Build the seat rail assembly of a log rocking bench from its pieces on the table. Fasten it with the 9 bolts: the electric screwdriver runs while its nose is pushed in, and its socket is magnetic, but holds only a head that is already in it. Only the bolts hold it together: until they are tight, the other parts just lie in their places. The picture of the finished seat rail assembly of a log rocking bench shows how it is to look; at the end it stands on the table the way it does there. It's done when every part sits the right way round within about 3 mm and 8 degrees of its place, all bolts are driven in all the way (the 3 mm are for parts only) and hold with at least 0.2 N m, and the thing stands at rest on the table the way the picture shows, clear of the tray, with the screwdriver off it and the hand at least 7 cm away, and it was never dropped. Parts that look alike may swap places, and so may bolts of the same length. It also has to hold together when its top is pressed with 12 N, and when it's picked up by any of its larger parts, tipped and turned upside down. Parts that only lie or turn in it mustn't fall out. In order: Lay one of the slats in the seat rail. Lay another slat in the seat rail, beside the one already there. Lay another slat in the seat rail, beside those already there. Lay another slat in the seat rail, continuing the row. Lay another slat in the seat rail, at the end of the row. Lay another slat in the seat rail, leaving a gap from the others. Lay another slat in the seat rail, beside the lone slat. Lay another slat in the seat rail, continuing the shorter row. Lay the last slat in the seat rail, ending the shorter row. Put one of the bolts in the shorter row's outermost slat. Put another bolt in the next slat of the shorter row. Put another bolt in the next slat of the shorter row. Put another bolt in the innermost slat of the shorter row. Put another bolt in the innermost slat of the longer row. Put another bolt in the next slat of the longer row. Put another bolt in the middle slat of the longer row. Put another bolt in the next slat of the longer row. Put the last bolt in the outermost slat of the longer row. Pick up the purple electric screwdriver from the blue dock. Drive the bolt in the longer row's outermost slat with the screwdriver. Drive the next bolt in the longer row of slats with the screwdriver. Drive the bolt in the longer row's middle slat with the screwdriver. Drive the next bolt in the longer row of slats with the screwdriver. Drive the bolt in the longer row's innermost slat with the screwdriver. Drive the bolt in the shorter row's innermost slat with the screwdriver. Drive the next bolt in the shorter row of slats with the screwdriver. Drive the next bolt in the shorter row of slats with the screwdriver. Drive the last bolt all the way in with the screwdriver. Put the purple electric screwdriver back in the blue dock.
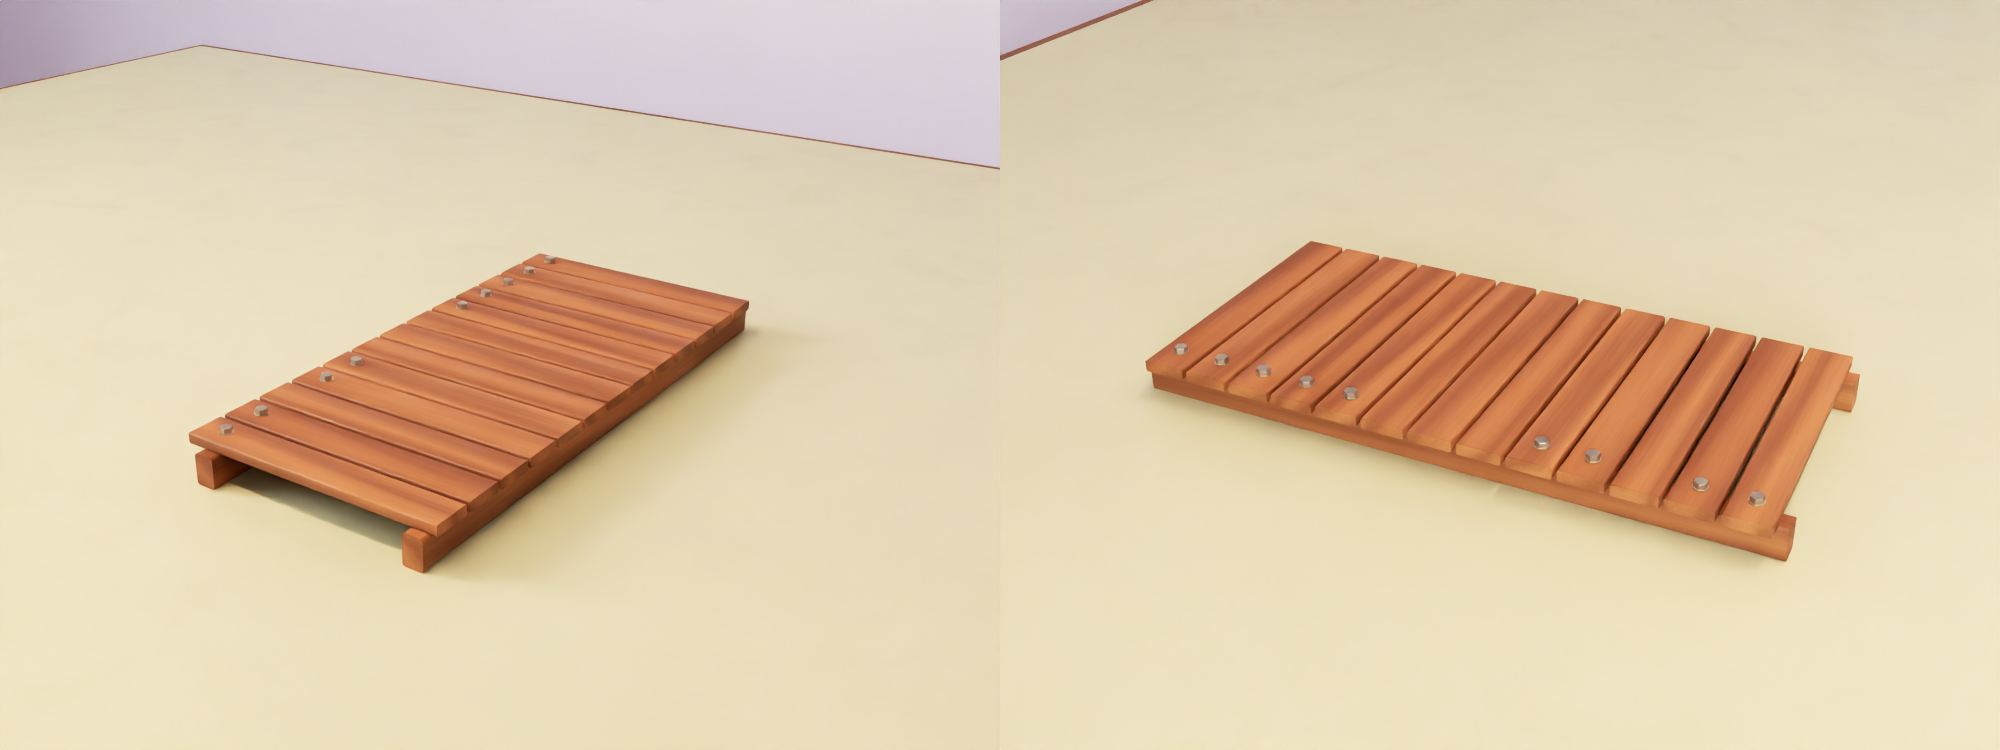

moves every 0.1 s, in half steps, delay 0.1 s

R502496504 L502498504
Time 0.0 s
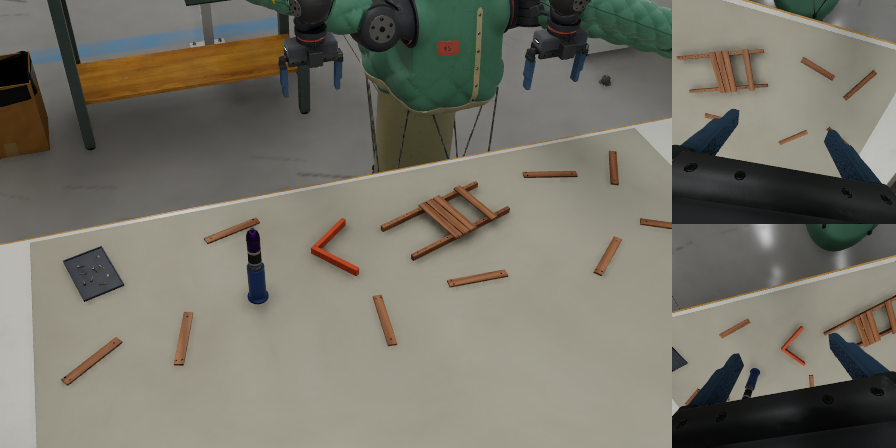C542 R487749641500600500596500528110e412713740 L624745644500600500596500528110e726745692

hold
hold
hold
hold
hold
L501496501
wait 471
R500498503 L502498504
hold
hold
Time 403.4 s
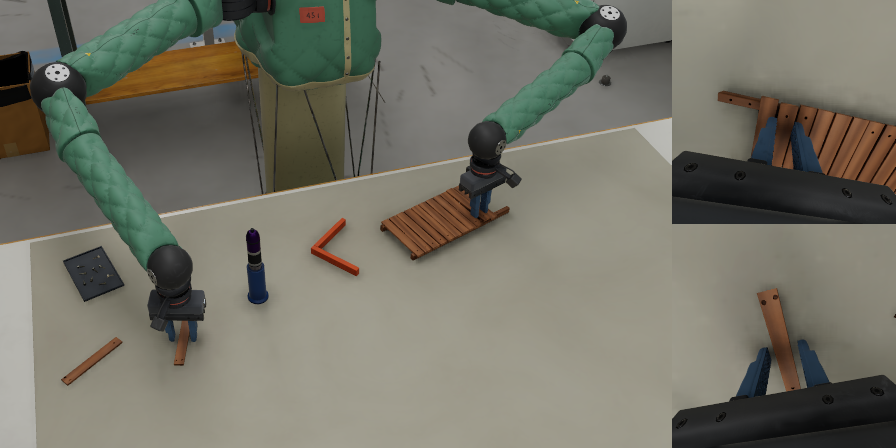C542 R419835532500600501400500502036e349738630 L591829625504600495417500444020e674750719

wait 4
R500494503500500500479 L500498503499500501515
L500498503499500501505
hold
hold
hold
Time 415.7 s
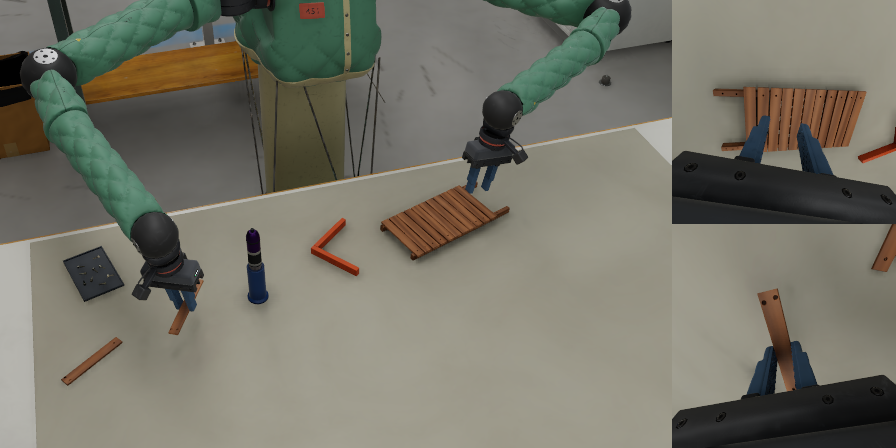C542 R424809534518598506407515533020e344732634 L586804620482598489411479460036e676743724

R558404529526552472500e500486500 L450414445486510542500
R562406533529550472500 L446418444484508543500
R565406533532550472500 L443420441484508543500
R563410532536548473500 L444424440486506542500
R563408532537546475500 L445420435486504542500
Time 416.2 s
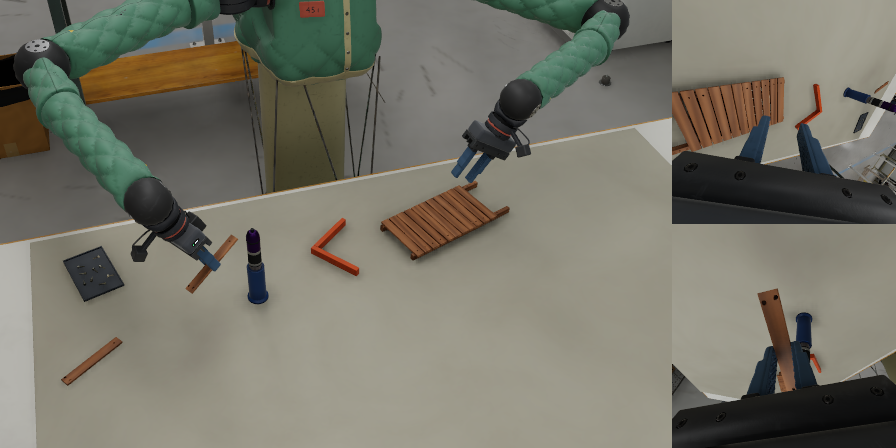C542 R440784541547587514439520577020e341728637 L571782604445581480423442473036e674744719

R560412532539544476500e508490494 L448420438486504542500
R560410532543542477500 L449418441486504542500e474538449
R560406532546540477500e512494490 L450414442486504542500
R563406532549538477500 L446412438486502542500
R565408530549534477500 L440418438486502542500e451552435
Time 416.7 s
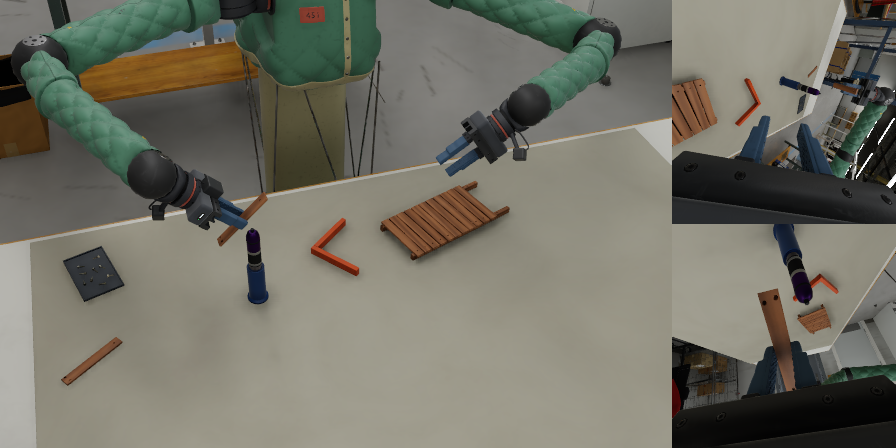C542 R456761549571567521477494597020e340726639 L557760587419553475450415484036e668753708

R573422536550532479500 L433436446487502540500
R583438540555530480500 L426458453490502537500e441566437
R589456545556526481500 L429478464491500530500
R595476548557522480500 L443494476495500517500
R595496551557520480500e526522475 L463502490
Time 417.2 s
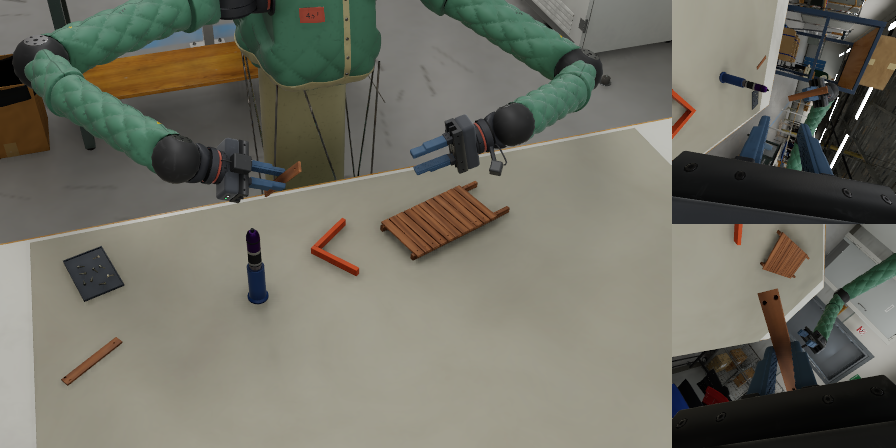C542 R477745558588541526499449586020e341725637 L539748573406522473478403494036e656766693

R594512552559518481500 L482502499
R591518549559514481500
R592524545562510481500
R591520541560506482500
R592518542560504482500
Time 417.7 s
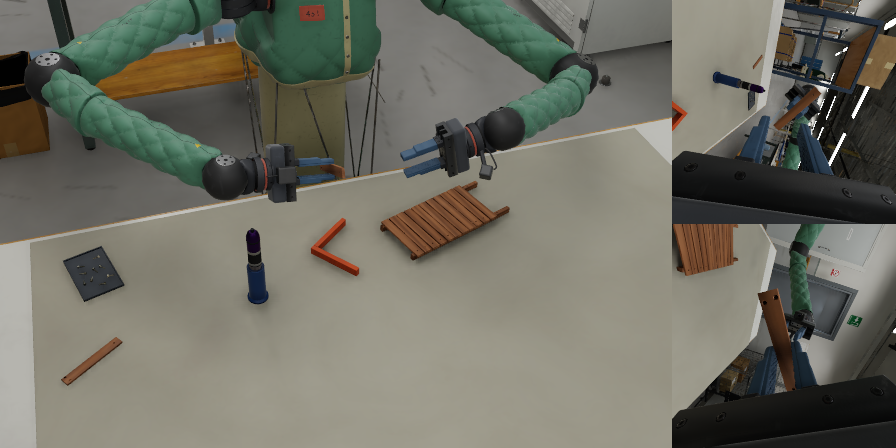C542 R502749571596509528496411546020e347733632 L535749572406521473479402494036e653768691

R589510542560500482500
R583502540555498483500
R573494533542496487500
R556490525528496491500 L500496503
R539490514517498494500
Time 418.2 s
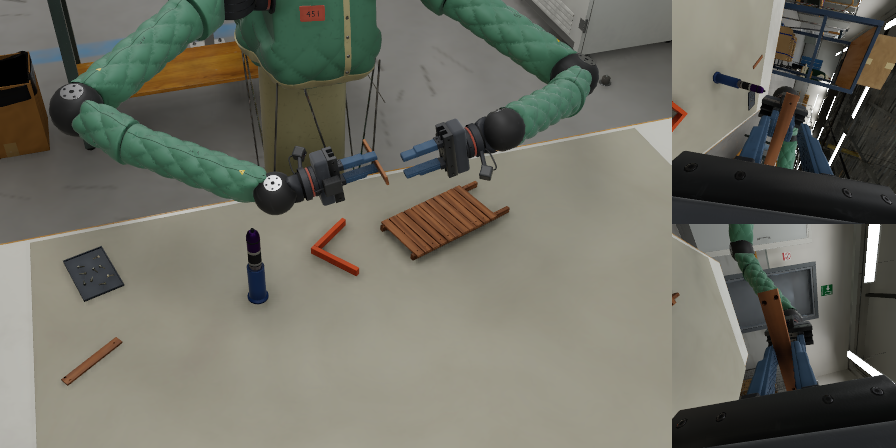C542 R524750580595483527482402499020e359747624 L535749572406522473479402494036e653768691

R516494507
hold
R500496503
hold
hold
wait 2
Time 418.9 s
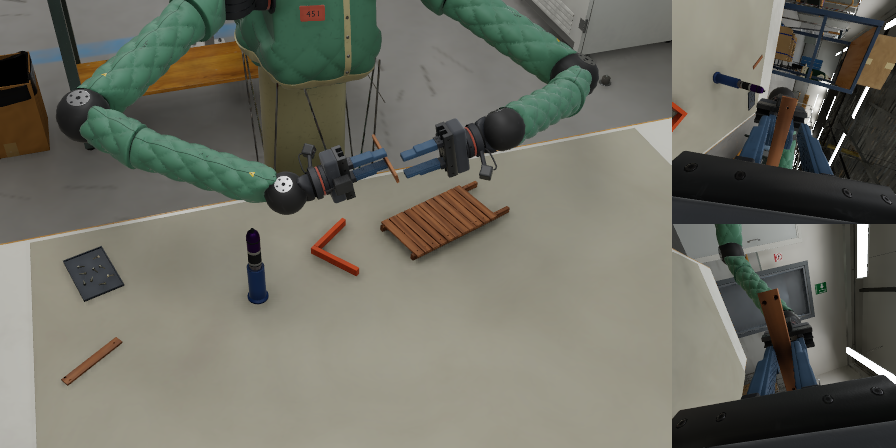C542 R527750581594480527481402494020e362749622 L535749572406522473479402494036e653768691

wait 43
L493498499
L480500495
L474502492
L476502494499500499500
L483500498
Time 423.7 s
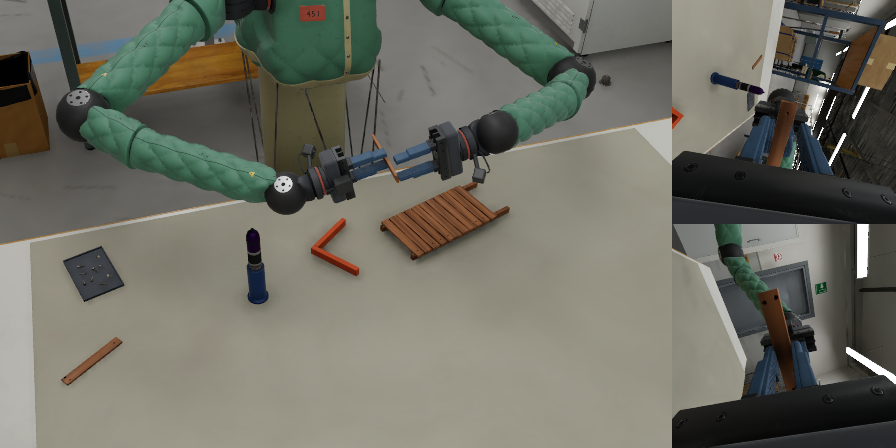C542 R527750581594480527481402494020e362749622 L531750570406522473479402494036e650769688

hold
hold
L503496503500500500480
hold
hold
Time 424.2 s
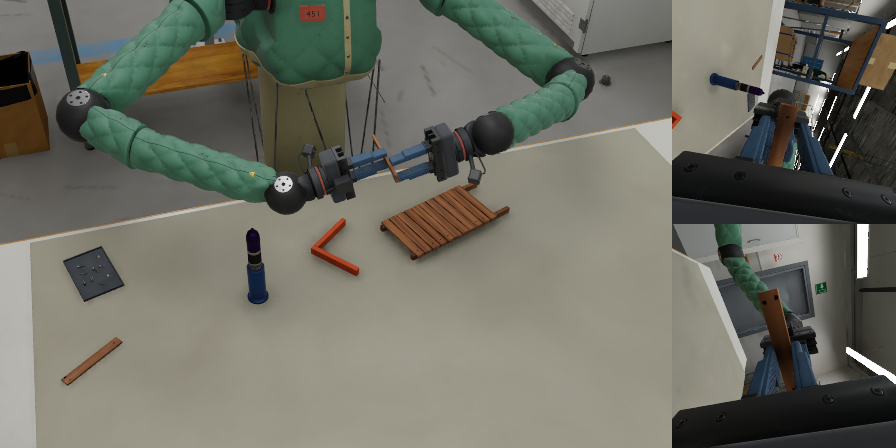C542 R527750581594480527481402494020e362749622 L529750570406522473479402494036e649769687

hold
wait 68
R500496503500500500516
hold
hold
R503498503
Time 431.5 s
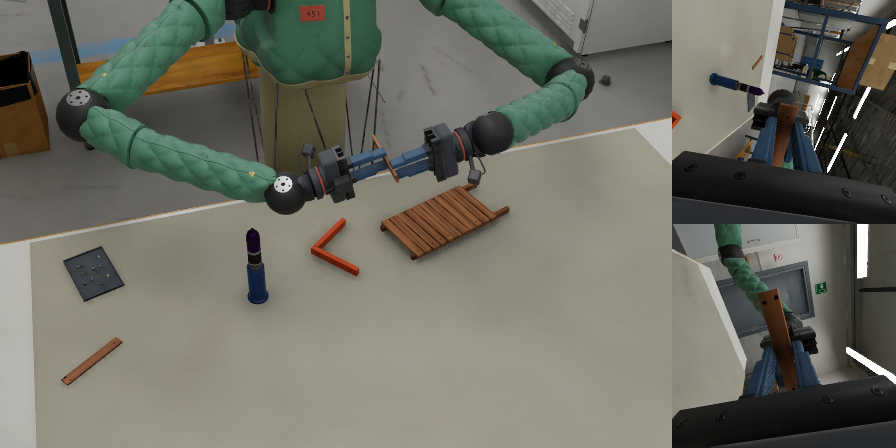C542 R527750581594480527480402494034e362749622 L529750570406522473479402494020e649769687

R503498503
hold
R492498500499500501500 L510496507
R469504495494502503500 L530492515500500497500e512492511
R446512488485502508500 L555494526504498490500
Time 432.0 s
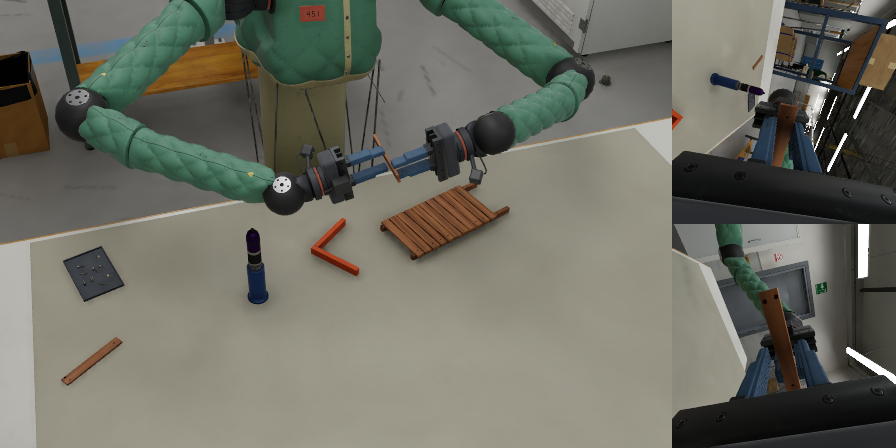C542 R525750580594480527481402495036e362749623 L531750570406522473478403494020e650769687

R426522480471502514500 L571510542511498480500
R414530472460504517500 L575530554516496471500e547452547
R407534465455502518500 L574546561517496467500
R404534459453500521500 L570556566516496466500e544450549
R404536459453496521500 L566566567517496464500
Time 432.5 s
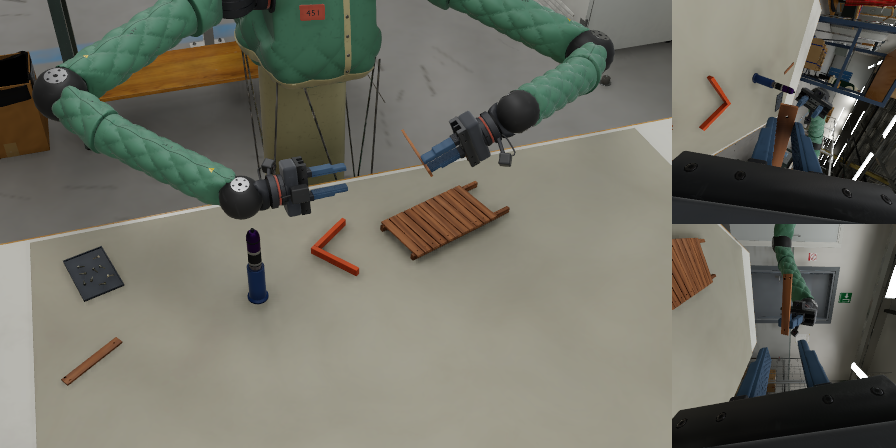C542 R504758573596502527494404527036e349741630 L549757583415545473458411483020e662757700

R404536459453494521500 L563564567517494464500
R407536462454492520500 L562562566516494466500e525466540
R408534463454490520500 L564564566516494466500
R405536461455488521500 L567564569516494466500
R405536461455486521500e495484506 L566564570516494466500e518478536
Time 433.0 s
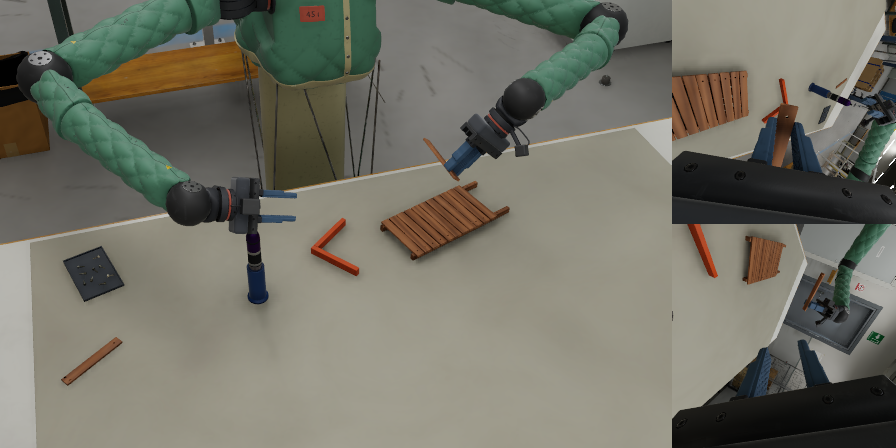C542 R477769561591531526507425565036e340735638 L566775600436573478434432467020e673746715

R407536462457484523500 L565560569514494464500
R404536462457482523500 L565558569514492464500
R402536461457480523500 L566560570514492464500
R405536461460478523500 L566560567514492464500e508488527
R407532459463476522500 L564560566514492464500
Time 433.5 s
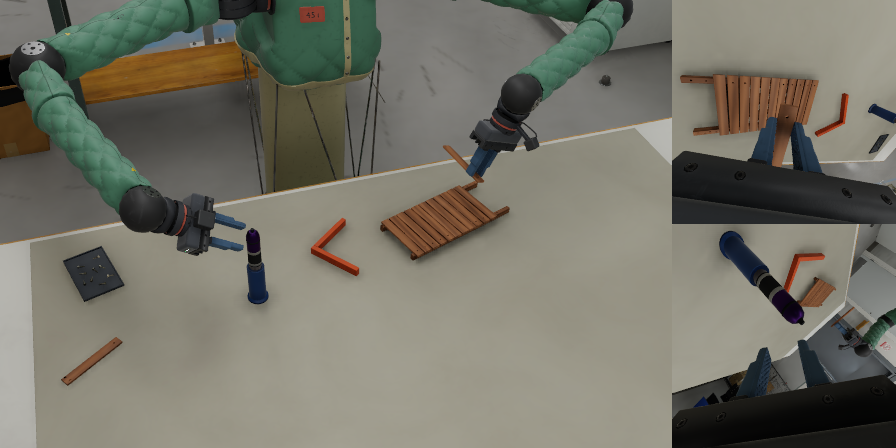C542 R450779550579558522506457590036e336732642 L584792618464592485419461455020e678741728

R405530458461474524500 L562568563513492463500
R404534459464472524500 L556578558512490464500
R404530457465470525500 L545578548512490467500
R404530457468470525500 L531578532509494473500e494516478
R404532457470468526500e518502481 L518572516506496479500
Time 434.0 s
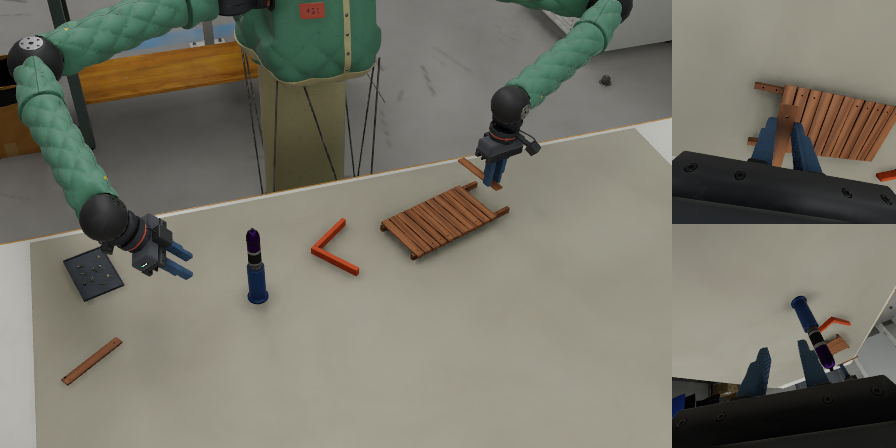C542 R423788538558579517487489598036e336729642 L598812633496600494416493446020e680741734

R407534459471468525500 L507554507
R405532458473466526500 L502536504
R402538461474464528500 L500522506
R402532458475462529500
R404534459478462529500e527500474
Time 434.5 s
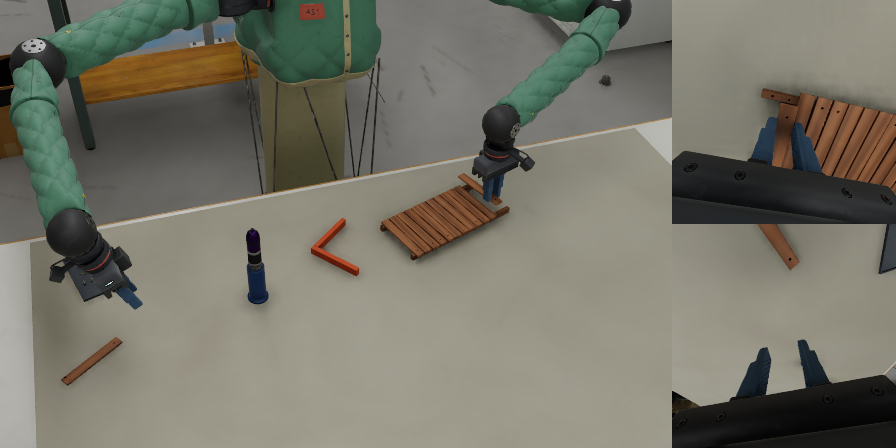C542 R397799526534594510457506590036e337729641 L600823634503600496417500444020e679744731

R408540461481462529500 Le497510492
R417550463483462530500
R431564468484464529500e533518471 L502500504
R458568480489470523500 Le497502489
R479570494492478517500e529520475
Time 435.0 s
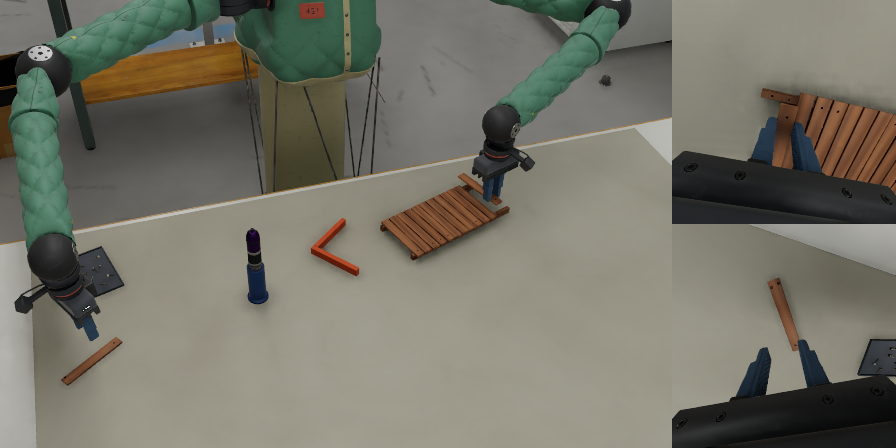C542 R374812516506600502428503569036e341731637 L600823634503600496417500444020e679744731

R496560502496488510500 Le497514489
R503530500e522512479
R503520503 Le497514489
hold
hold
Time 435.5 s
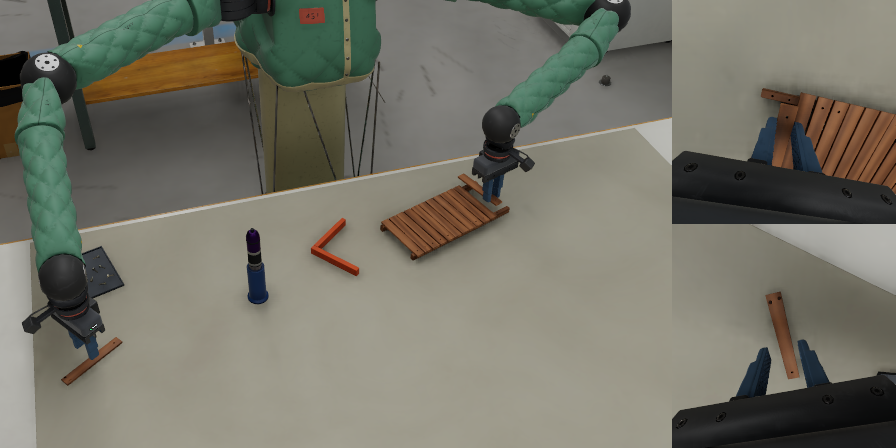C542 R372824515500600501422500563036e343734635 L600823634503600496417500444020e679746732

hold
hold
hold
R502496504 L501498501
hold
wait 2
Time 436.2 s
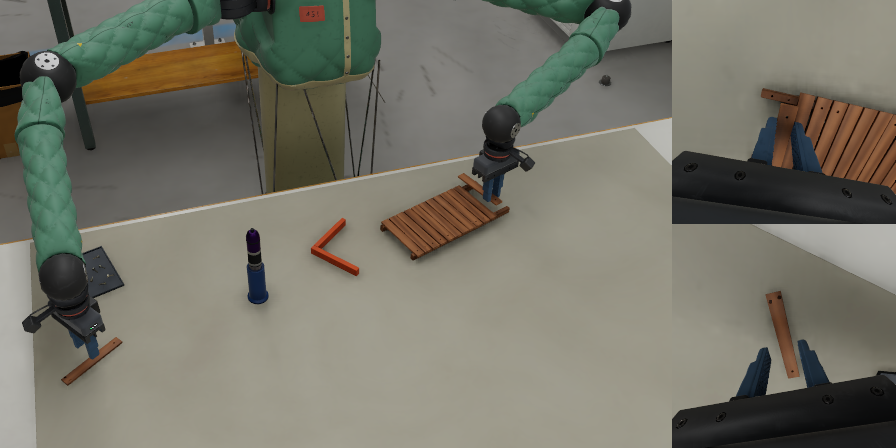C542 R372824515500600500422500563036e344733635 L600823634503600496417500444020e679745731

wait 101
R502504504 L504504498
R503522506 L510514490
R504536507 L512520487
R503536506 L507518493
R502526504 L501512499
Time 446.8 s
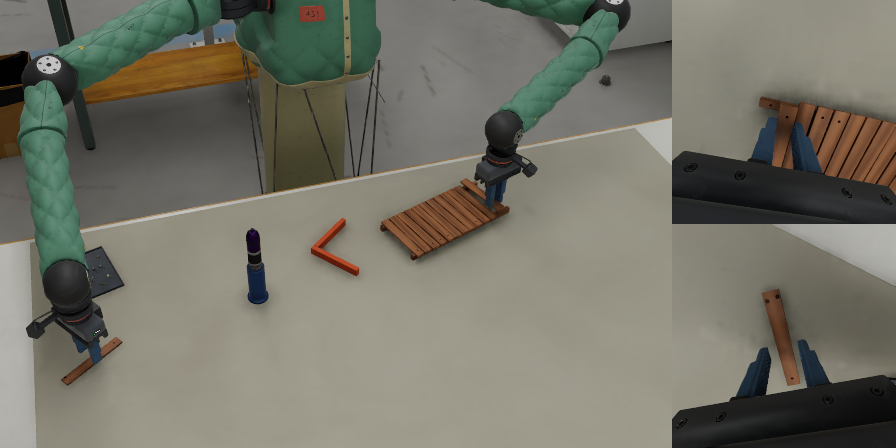C542 R373830516500600501422500563036e344735634 L601826632503600496417500444020e678746730

R500518506 L500508503
R502508504 L500504503
L501502501
hold
L501498501
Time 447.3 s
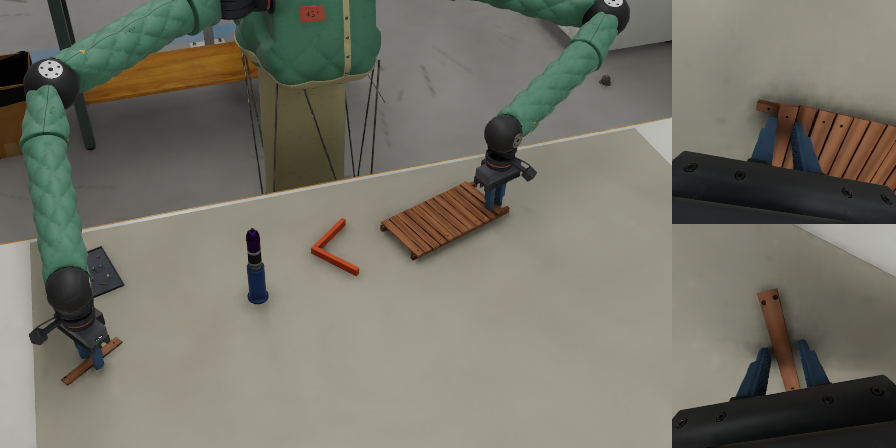C542 R373834517500600501422500563036e345737634 L601829632503600496417500444020e678747730

hold
R500496503
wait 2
R503496503500500500479 L500498503500500500515
L500498503500500500505
hold
R500494503
hold
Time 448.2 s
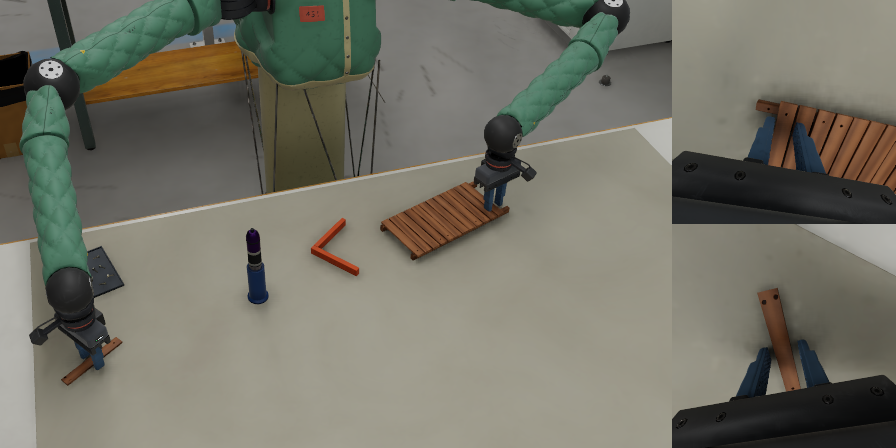C542 R373835517500600501422500563034e345738634 L601829632503600496417500444025e678747730

hold
hold
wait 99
R501490501 L501492501
R501464501500502500500 L501470501499500501500
R504434504501504499500 L499446501496502507511
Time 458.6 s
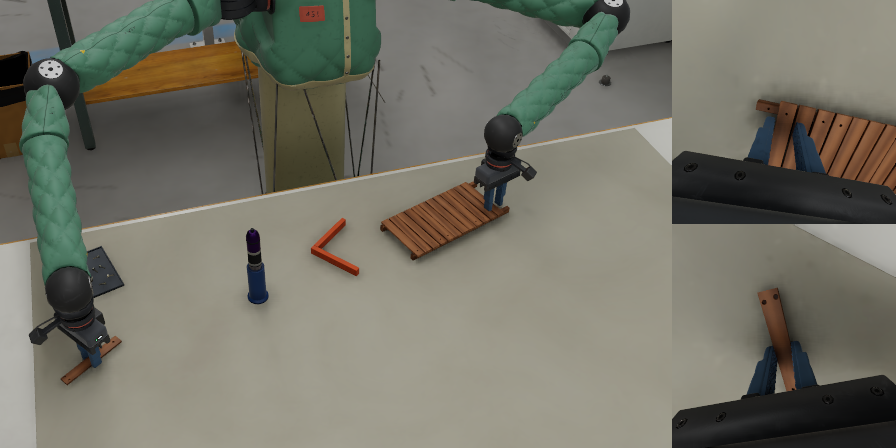C542 R373834516500600501423500563020e345737634 L601828632503600496417500444025e678747730

R513410509504514490500 L490422496494506519500
R526400513506524481500 L480408487491508530500e506478517
R539400520509530478500 L468406473490508534500
R550408525512532476500 L460410460490508534500
R565414530516534474500 L452416449488508536500
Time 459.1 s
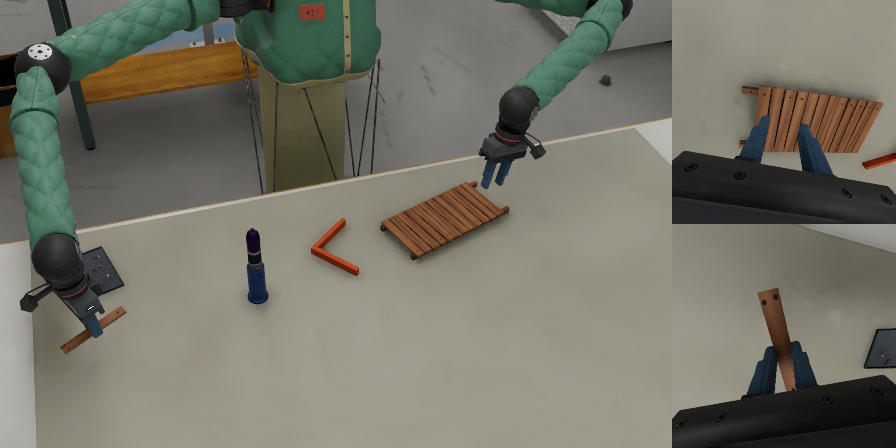C542 R379810519514599504437506577020e340731638 L595806627480597489416478450036e680741735

R572418532518532475500 L446422444488508536500
R580416534518532475500 L440424441487510537500e486506457
R578418537519532474500 L441428443486508536500
R581418540522532474500 L441424440484508534500
R579424538522530477500 L443430441484508534500
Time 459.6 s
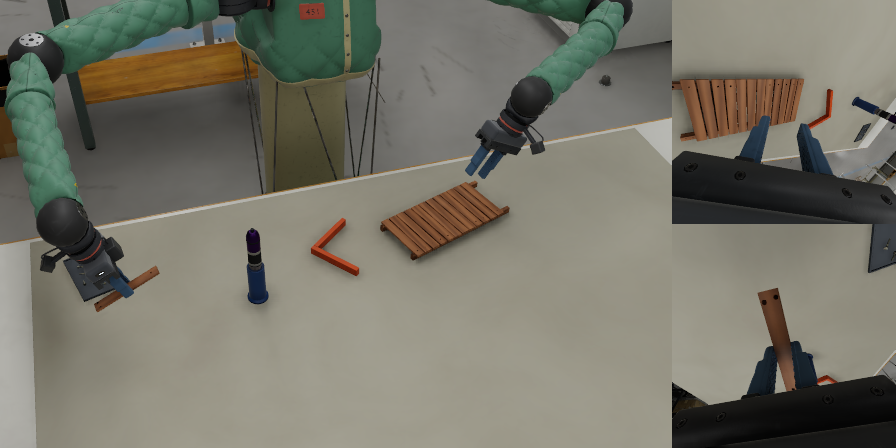C542 R399789528539592511464504593020e337726641 L580786611449584482425446461036e678742728

R582420535525530477500 L440428438486506536500e477524443
R580418534526530478500e511494488 L441428440486506536500
R580418534529528478500 L441426440484506534500
R582414535529528478500 L441424440483506536500
R578420537529526478500 L443430444484506534500
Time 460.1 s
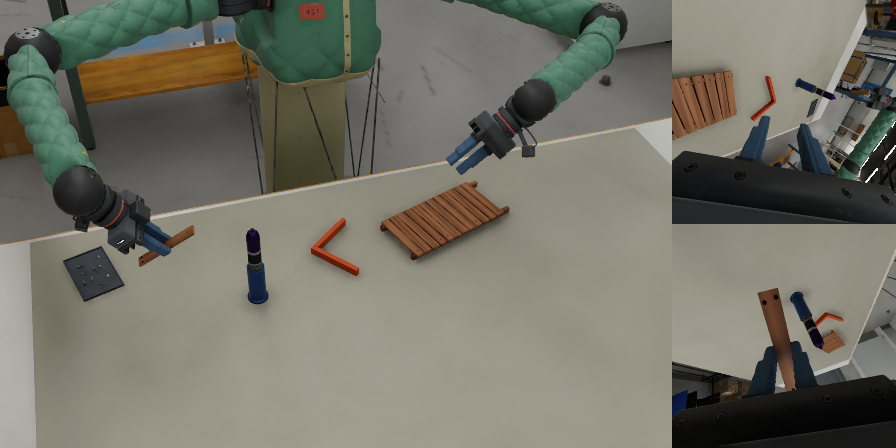C542 R420768536560578518491485598020e335724643 L564766593424560476445421475036e672747715

R579418536530524479500 L441428443483504533500
R582422538533522479500 L437434441483504533500e452550431
R583432543533522479500e512494487 L434444444483504533500
R591442544533522479500 L429460453485502530500
R596452543535520480500 L431478468488502524500
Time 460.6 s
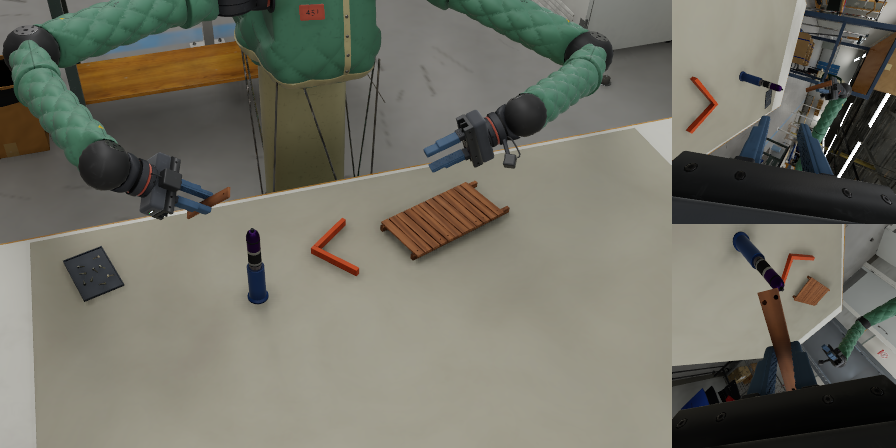C542 R442748546578559522507457590020e335723644 L546749577409531473471405490036e662758700

R602474546538518480500 L444498481492500514500
R606486547538516480500 L460502490e473522467
R602498546538514480500e525518474 L483500498
R601506545538514480500 Le490508488
R601510545538512480500e532522469
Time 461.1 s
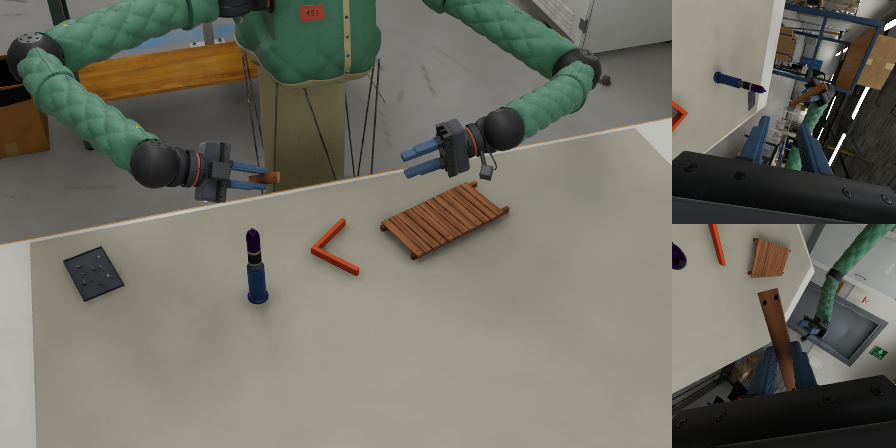C542 R469744557590536526509428568020e337725641 L535748573406521472479402494036e654765692

R598522545540510480500
R602512543542508482500
R596518543540506483500
R598516548539504482500
R595512548539502482500
